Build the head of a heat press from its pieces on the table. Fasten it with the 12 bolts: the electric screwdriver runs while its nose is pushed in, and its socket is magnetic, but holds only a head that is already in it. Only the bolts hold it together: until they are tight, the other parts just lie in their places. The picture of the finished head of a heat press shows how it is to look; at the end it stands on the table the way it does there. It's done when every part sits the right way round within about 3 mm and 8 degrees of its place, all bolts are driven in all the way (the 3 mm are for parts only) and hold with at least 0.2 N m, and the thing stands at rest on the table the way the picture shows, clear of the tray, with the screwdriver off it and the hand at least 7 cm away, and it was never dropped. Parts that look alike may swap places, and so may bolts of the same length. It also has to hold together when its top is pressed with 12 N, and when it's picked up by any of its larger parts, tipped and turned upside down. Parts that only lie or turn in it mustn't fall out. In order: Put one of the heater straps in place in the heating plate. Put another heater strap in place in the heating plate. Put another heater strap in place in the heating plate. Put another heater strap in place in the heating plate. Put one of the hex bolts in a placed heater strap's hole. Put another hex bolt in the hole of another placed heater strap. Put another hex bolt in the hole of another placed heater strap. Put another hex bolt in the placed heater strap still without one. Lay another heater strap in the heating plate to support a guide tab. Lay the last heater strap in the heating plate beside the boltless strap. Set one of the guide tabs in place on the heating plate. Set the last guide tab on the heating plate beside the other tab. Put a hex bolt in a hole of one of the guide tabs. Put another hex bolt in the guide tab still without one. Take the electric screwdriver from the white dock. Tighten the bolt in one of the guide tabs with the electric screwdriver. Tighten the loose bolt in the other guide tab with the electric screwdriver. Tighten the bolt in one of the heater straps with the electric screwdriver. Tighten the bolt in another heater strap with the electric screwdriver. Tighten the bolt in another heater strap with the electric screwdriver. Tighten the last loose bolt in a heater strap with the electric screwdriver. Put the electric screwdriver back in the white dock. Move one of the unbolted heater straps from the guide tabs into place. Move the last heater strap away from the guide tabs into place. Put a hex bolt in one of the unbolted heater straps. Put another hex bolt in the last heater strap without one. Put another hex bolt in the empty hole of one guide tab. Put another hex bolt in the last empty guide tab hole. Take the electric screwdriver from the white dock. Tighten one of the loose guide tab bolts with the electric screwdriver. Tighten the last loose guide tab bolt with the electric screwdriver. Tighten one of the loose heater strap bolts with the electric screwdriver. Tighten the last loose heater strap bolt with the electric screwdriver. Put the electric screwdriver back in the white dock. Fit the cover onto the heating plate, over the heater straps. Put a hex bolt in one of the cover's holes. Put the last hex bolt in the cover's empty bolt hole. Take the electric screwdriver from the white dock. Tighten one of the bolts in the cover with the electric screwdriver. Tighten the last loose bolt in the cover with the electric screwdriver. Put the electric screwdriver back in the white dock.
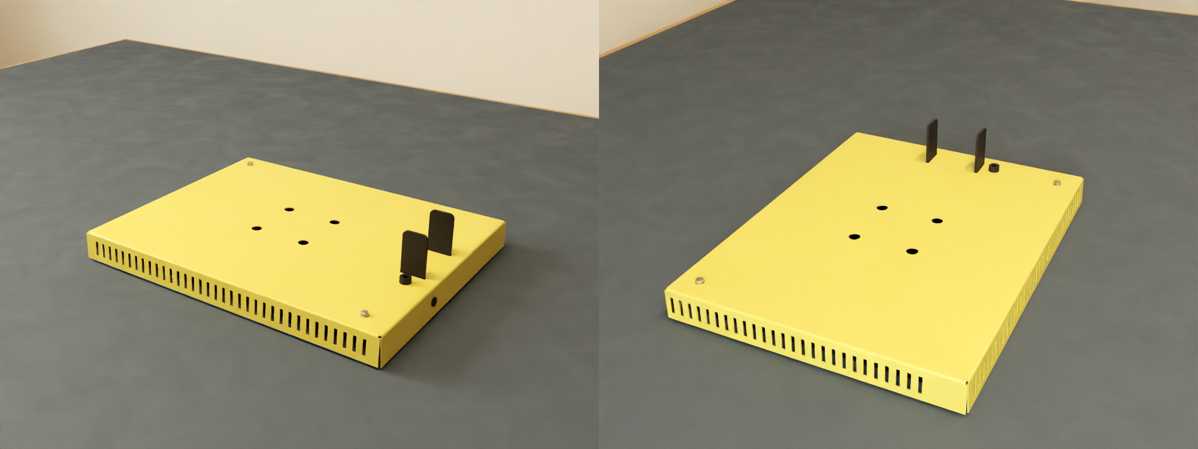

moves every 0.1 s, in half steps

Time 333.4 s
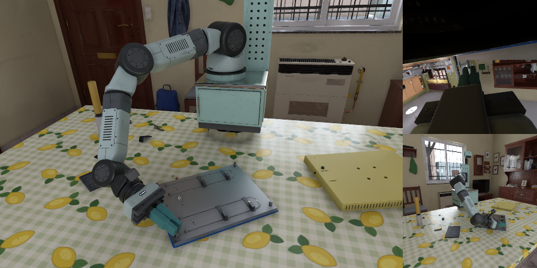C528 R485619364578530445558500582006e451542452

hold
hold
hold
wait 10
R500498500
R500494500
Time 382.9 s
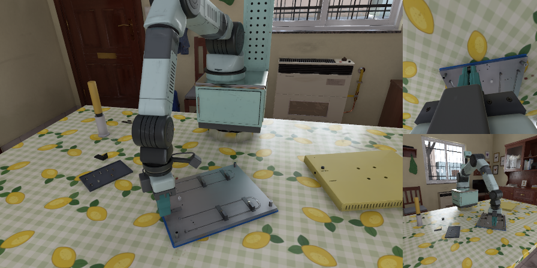C528 R474621381500600500463500593007e487499431

R500510500
R500504500
R500502500
hold
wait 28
R501502502
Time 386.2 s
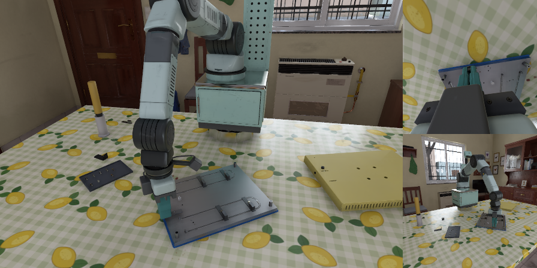C528 R474623381500600500463500593007e487500430

R501506502
R503510501
R502510499
R500508500
hold
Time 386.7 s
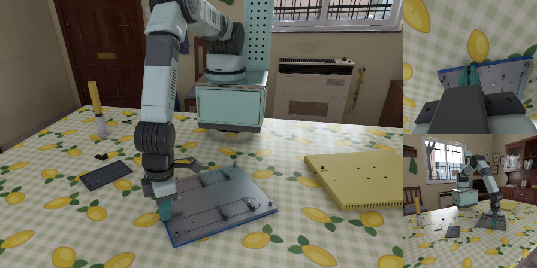C528 R475625381500600500463500593007e487502430

R500504500
hold
hold
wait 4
R502502499500500500514
R502502499500500500508e496502502
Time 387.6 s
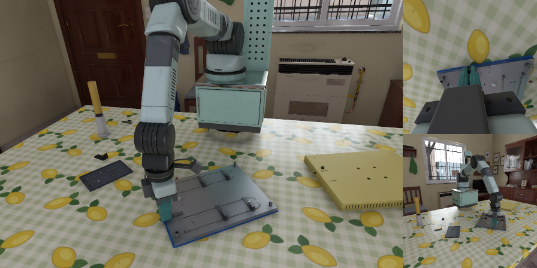C528 R475625381500600500463500593013e487502430

R500502500
hold
hold
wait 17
R500498500
R500494500
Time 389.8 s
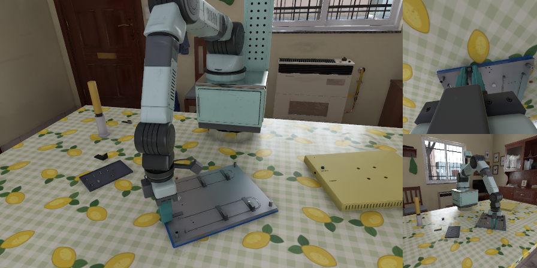C528 R475625381500600500463500593015e487502430

R500490500
R500484500
R495478504500498500500
R484472514500494500500
R468468532500486500505
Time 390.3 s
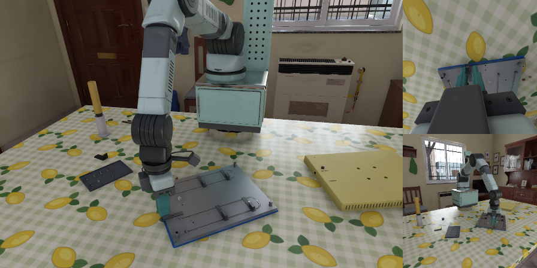C528 R473620383500600500460500592015e486498432

R450464555500476500500
R432464574500468500500
R423468589500462500500
R418472597501458502500
R419478599503456501500
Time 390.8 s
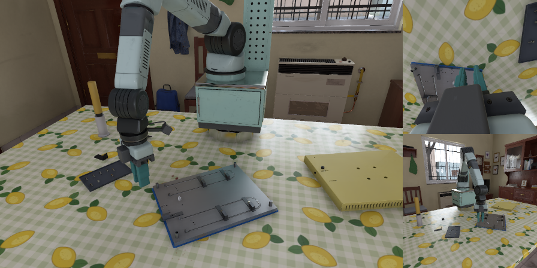C528 R455611404499600499433500574020e474487446

R423482598502456499500e435478581
R428488595502458499500
R433490595502458499500
R437492600502456499500
R445494599500456500500
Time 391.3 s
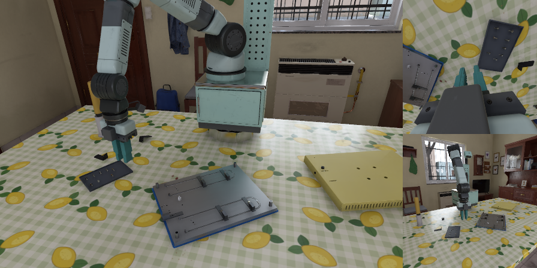C528 R437608429500600500410500544020e459482467

R445494603500456500500
R451494602500458500500
R457496600502458499500
R461498600502458499500
R462498598500458500500e477500591
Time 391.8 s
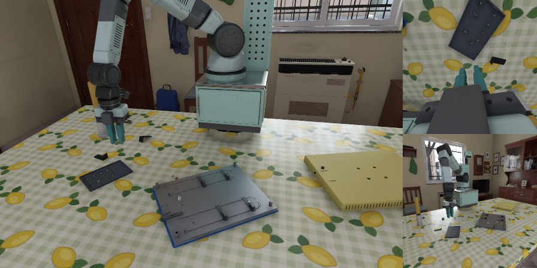C528 R426607454500600500400500507020e451480489

R466498600500456500500
R469498599500456500500
R472498600502456499500
R473500602502458499500
R476502598500458500500
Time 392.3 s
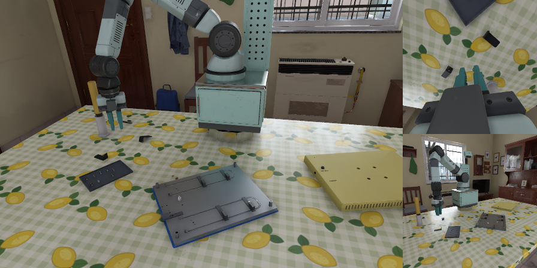C528 R418607480500600500405500469020e449480512

R479504597500458500500
R481506600500456500500
R481508600500456500500
R482512602500458500500e512522591
R485518600500458500500
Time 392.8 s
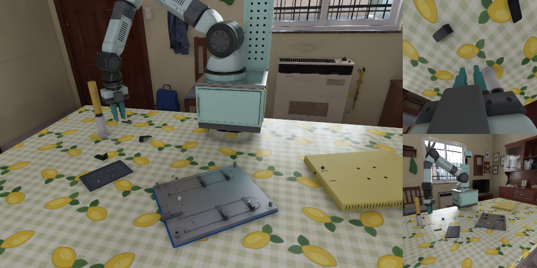C528 R413609506500600500423500436020e451484534

R490522605500456500500
R492524606500456500500
R492526600500460500500
R496528594500462500500
R496528574501470502500
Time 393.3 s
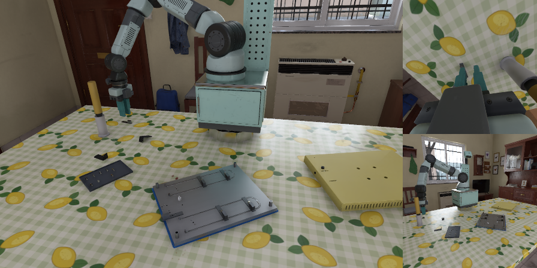C528 R412616531500600499451500413020e456492554

R497528547501480502500
R501528526500488500500e501526522
R500522511
R499516503
R500510500
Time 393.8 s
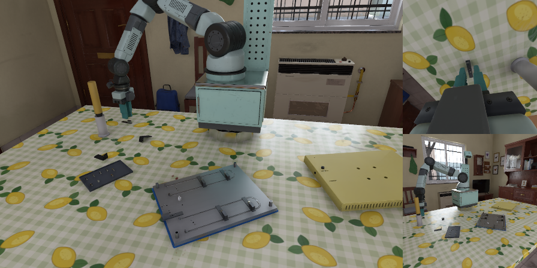C528 R411621536500600499458499409020e456498559

R500506500
hold
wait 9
R502502499
R502504499
R502508499
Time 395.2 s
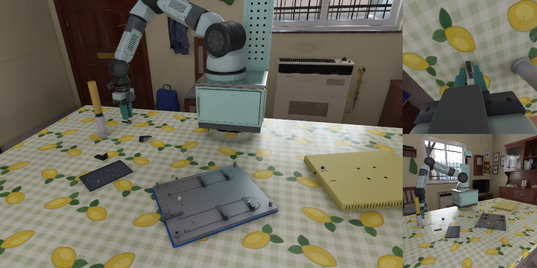C528 R412622536500600499458499409020e456498559

R503514501
R505518502
R505518502
R503516503
R503512501
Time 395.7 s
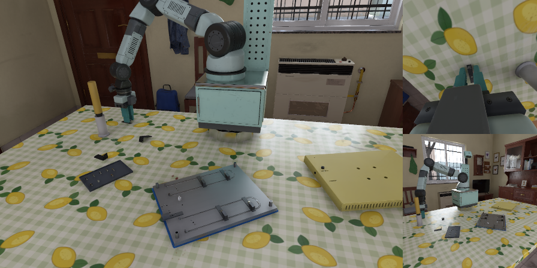C528 R413626536500600499457499409020e454501559

R500508500
R500506500
hold
hold
R500500500500500500480
hold
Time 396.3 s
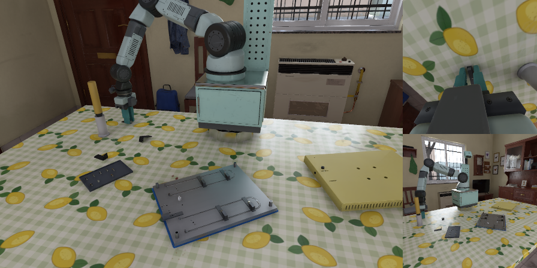C528 R413628536500600499458499409020e454502559

hold
hold
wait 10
R500498500
R500496500
R498492501
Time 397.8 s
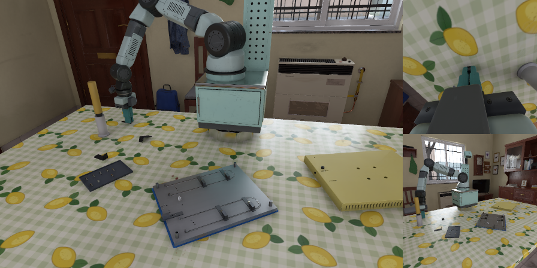C528 R413627536500600499458499409007e454501559

R500488500
R500482496500502500500
R502476484500506500500
R501470467500512500500
R504462444500524500500e495464463
